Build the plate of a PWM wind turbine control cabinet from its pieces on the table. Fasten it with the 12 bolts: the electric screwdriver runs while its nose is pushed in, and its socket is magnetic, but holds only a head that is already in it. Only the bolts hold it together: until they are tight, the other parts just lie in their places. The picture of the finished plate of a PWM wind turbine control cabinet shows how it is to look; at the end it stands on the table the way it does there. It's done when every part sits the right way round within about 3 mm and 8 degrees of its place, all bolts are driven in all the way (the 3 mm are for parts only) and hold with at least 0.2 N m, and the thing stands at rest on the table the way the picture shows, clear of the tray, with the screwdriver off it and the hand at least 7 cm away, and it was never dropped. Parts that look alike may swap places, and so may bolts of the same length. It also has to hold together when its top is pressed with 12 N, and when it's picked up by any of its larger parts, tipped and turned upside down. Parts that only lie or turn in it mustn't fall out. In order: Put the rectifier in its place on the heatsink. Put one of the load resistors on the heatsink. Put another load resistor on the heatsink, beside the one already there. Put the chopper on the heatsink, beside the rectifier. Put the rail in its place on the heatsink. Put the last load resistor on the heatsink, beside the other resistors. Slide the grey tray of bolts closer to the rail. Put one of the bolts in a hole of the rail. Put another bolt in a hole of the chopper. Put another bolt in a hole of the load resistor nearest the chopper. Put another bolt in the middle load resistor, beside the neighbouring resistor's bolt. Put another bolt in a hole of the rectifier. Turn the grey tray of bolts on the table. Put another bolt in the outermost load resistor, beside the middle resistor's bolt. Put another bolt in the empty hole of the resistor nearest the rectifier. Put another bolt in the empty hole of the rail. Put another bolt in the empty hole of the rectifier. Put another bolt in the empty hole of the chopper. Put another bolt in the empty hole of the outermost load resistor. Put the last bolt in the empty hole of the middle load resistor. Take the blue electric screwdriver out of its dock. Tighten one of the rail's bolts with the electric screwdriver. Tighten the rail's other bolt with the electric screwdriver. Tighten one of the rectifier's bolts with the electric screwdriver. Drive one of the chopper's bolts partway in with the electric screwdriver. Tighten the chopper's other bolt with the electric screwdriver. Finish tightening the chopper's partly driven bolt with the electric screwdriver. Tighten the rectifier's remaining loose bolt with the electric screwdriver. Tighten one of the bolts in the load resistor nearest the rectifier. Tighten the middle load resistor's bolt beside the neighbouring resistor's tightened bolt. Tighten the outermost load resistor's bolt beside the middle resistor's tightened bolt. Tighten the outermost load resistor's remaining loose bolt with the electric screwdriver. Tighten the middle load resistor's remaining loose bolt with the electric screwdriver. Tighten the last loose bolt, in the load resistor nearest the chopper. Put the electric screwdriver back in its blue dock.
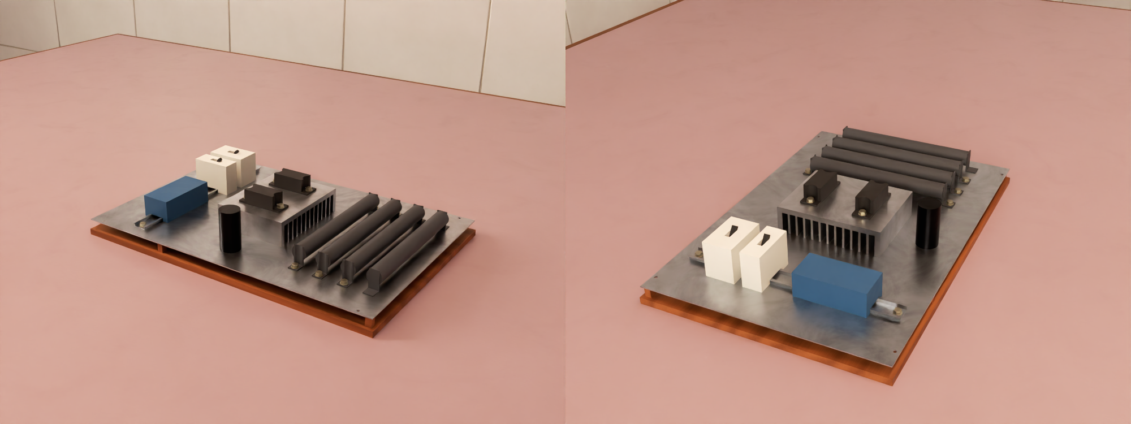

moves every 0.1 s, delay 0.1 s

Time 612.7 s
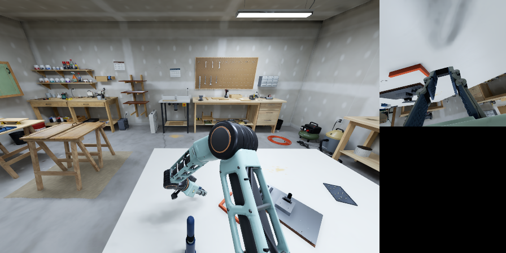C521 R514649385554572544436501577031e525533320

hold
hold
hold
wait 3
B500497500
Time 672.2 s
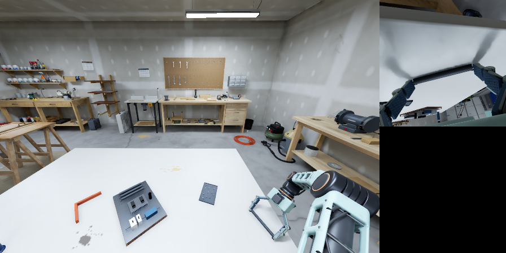C521 R593670357440577478535501406135e598567311

hold
hold
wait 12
R500498500
R500495500
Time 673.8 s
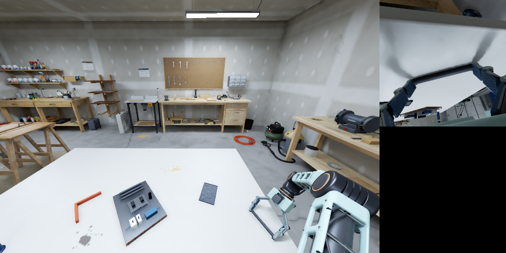C521 R593670357440577478535501406134e598567311

R500492500
R499488500
R497484500500499500500
R494480501502498500500
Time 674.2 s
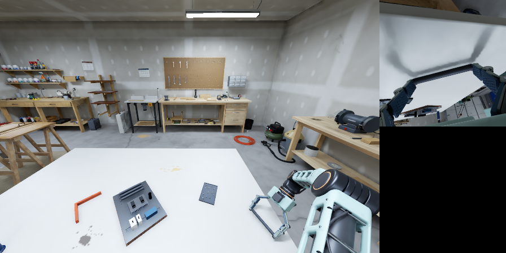C521 R592667357440577478535501406134e597565311

R488476503504497501500
R480473504506496501500
R470472505508494501500
R464474507510493501500
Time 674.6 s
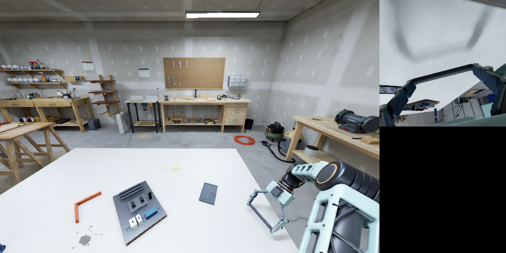C521 R587657358441578480539506408134e594555308

R458478508512491501500
R455483509513490501500e488475488
R454488509513491501500
R453490509514490501500
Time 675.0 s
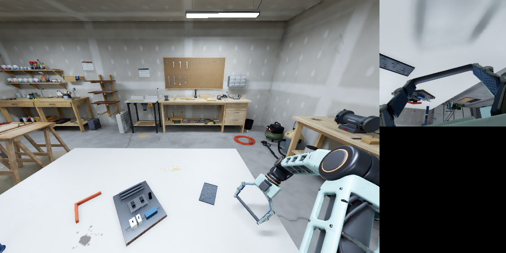C521 R566647362442581487553524419134e587539302

R450491509515490500500
R451492509514490500500
R451492509514489500500
R451493510514489499500
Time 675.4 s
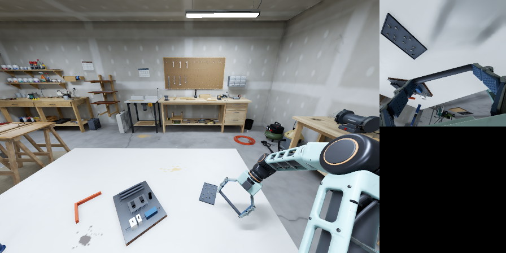C521 R547644365443582495563539433134e582533300

R451495509514490499500
R451496509514490499500e489493500
R452496510514489498500
R451497510514489497500
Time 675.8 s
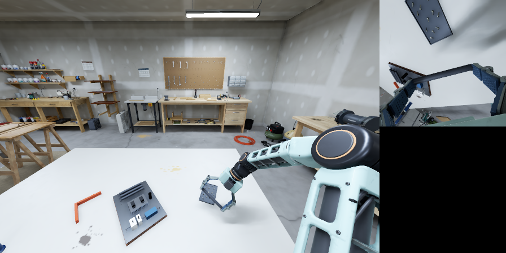C521 R525642368445584503573550454134e575529300

R451499509514490497500
R451499509514490498500
R451500510514489497500
R452501510513489496500
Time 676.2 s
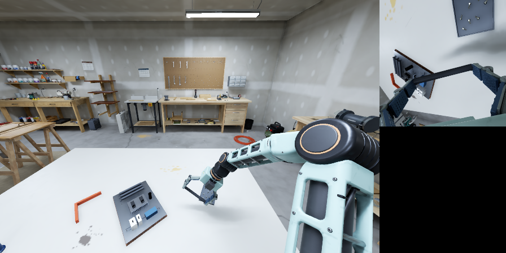C521 R503642372447584512581554478134e568527303

R451501511513489496500
R451502511514489496500
R452502510514490496500
R451503510514490495500
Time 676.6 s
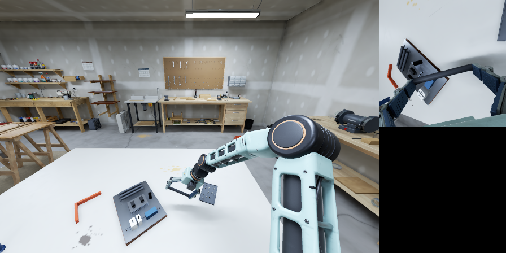C521 R481643377450584520586551504134e555527310

R450503510513490495500
R450504510513490494500
R452505510513490494500
R451506509514490494500
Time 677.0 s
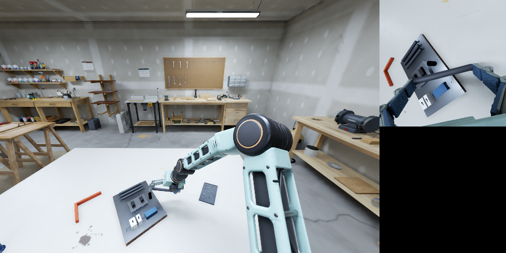C521 R456645381452582530587539530134e531528315

R452507509513490493500
R453507509513490493500
R455509510513491493500
R456512509512491493500
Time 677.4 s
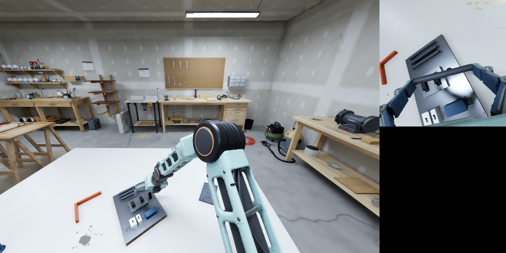C521 R437648384454581537584525548134e513530314

R458516509511492493500
R466519509510494494500
R474519507508495495500
R484516504505497497500
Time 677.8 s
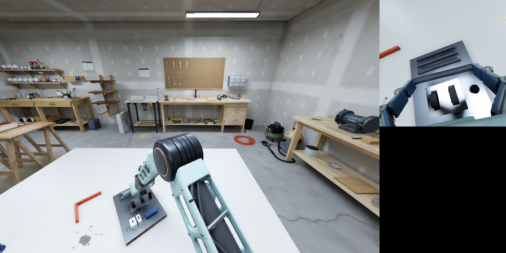C521 R419655387457579544578508561134e490539310

R493511503503499499500
R498507502
hold
hold
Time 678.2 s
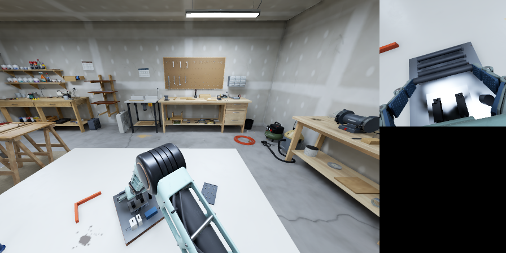C521 R414661388457577547577503564134e483544309

R500499500
hold
hold
hold
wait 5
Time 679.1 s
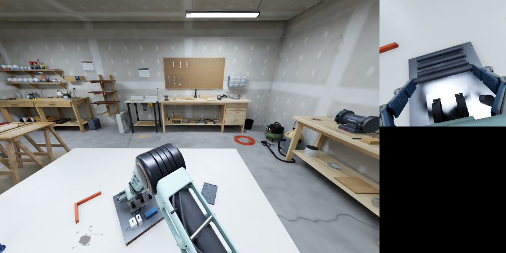C521 R414661388458577547577503564134e482544309

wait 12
R500501500
R500502500
R500505500
R500507500501500500500
R500509500
